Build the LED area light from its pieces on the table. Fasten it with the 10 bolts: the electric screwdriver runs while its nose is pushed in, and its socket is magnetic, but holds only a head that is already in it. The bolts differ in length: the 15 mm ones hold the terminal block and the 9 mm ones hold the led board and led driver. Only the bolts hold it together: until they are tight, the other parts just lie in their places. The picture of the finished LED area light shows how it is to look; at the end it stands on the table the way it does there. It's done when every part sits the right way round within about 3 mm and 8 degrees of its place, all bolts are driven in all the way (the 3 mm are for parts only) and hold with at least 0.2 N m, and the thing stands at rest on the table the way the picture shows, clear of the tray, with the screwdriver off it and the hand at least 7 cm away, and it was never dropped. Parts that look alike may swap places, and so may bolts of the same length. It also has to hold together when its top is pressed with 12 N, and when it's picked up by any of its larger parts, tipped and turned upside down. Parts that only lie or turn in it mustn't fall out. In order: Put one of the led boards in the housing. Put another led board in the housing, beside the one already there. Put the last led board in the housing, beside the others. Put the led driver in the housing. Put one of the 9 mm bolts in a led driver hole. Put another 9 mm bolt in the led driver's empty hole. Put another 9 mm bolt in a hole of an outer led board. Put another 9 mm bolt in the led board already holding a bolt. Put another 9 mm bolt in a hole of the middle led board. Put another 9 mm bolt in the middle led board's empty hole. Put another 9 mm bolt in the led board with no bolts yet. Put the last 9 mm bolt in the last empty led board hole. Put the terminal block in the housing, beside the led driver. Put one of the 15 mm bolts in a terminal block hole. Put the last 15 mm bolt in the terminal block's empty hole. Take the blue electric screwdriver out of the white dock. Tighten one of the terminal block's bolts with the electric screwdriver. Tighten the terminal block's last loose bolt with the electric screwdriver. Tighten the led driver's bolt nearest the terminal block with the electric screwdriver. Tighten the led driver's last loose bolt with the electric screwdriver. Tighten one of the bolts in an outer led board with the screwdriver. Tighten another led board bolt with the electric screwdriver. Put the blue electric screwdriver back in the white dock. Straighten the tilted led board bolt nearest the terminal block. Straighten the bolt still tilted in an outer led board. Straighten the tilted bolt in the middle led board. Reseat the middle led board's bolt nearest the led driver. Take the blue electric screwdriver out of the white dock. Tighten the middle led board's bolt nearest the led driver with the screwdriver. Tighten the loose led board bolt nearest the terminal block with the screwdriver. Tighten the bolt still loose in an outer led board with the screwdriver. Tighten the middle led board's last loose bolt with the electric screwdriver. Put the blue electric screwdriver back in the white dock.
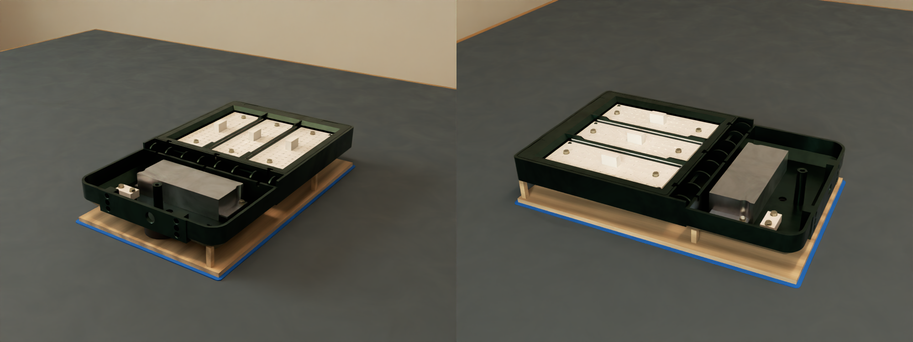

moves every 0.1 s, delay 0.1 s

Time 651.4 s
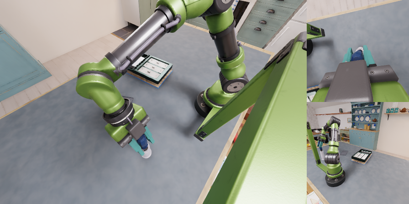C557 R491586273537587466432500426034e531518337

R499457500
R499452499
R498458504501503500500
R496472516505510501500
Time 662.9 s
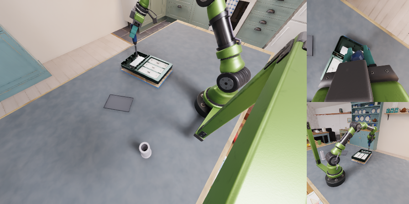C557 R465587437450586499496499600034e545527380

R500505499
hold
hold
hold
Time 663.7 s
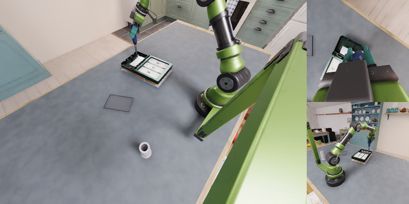C557 R465587437450586499496499600034e545526380

R500506500
hold
hold
hold
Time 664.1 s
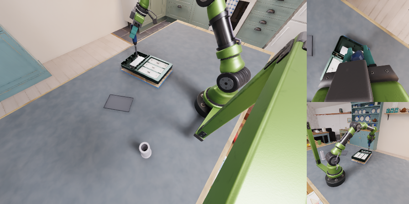C557 R465588437450586499496499600034e545527380

hold
R500505500
R500506500
hold
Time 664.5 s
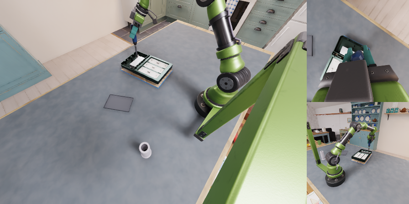C557 R465588437450586499496499600034e545527380

hold
hold
hold
hold
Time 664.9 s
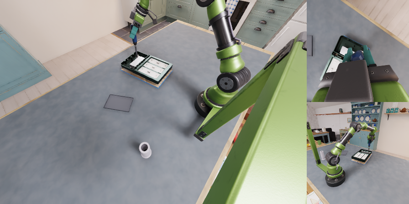C557 R465588437450586499496499600034e545527380

hold
hold
R500505501
hold
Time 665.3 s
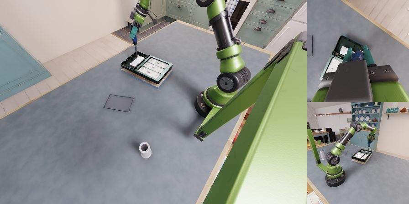C557 R465588437450586499496499600034e545527380

hold
hold
hold
hold
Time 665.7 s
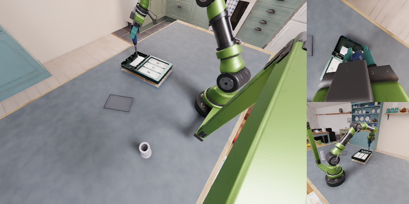C557 R465588437450586499496499600034e545527380

hold
hold
hold
hold
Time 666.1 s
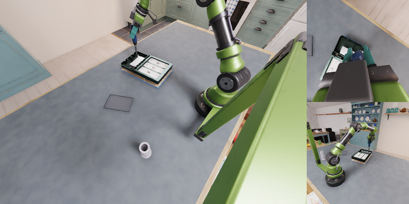C557 R465588437450586499496499600034e545527380

hold
hold
hold
hold
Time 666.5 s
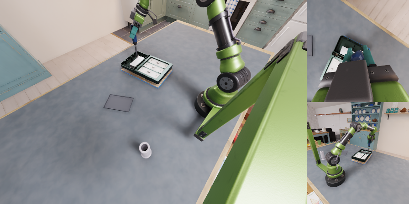C557 R465588437450586499496499600034e545527380

hold
hold
hold
hold
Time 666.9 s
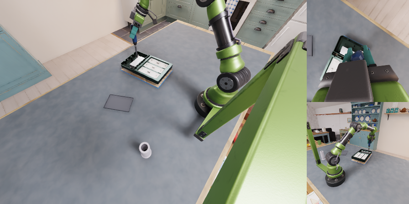C557 R465588437450586499496499600034e545527380

hold
hold
hold
hold
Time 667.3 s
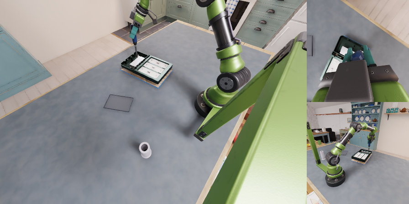C557 R465588437450586499496499600034e545527380

hold
hold
hold
hold
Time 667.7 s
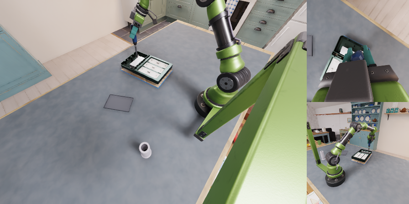C557 R465588437450586499496499600034e545527380

hold
hold
hold
hold
hold
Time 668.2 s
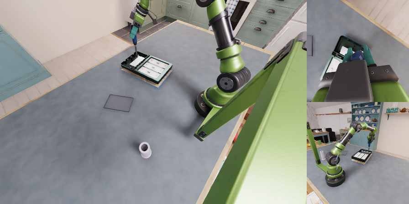C557 R465588437450586499496499600034e545527380

hold
hold
hold
hold
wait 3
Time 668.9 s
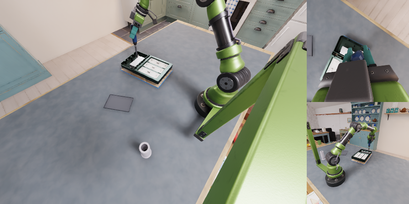C557 R465588437450586499496499600034e545527380

hold
hold
hold
hold
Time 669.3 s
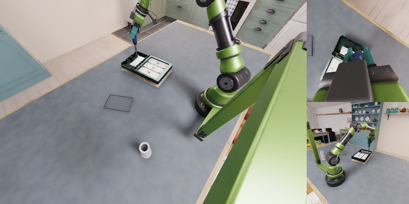C557 R465588437450586499496499600034e545527380

hold
hold
R500501500
R500493499
R500486499
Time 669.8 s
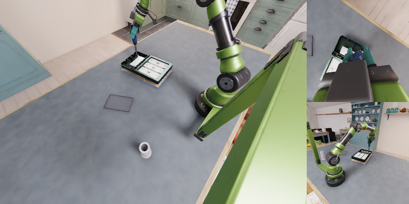C557 R465588437450586499496499600034e545527380

R501476500
R504477504
R507487509
R508498510
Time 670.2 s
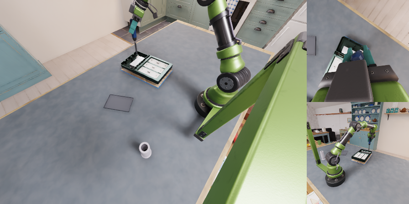C557 R465580437450587499496499600034e545526379

R505507506500499500500
R501508502
R500505501
hold
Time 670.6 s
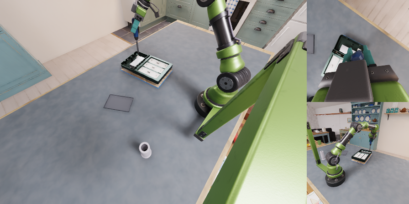C557 R468582440450587498495499600034e546527381

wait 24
R500500500
R500502500
R500505500
R499506500
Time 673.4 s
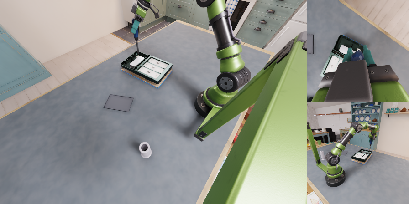C557 R468582440450587499495499600034e546527381

R499505501
R499504500
R500503500
R500503500
